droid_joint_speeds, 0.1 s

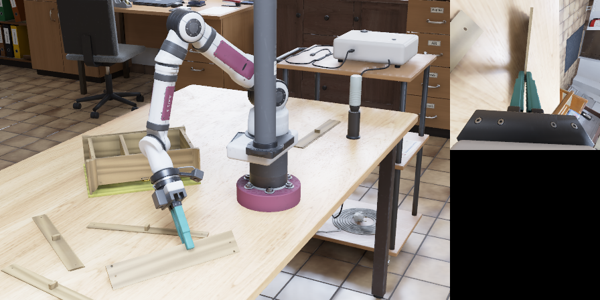R joints -62 43 123 65 47 -81, 19 367 796, -55 33 -77, -66 40 64, 4. Camera -715 1460 1517, 47 -81 -35, -87 -49 -2

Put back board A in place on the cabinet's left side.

[0.00, -0.05, 0.01, -0.05, 0.01, 0.06, 1.00]
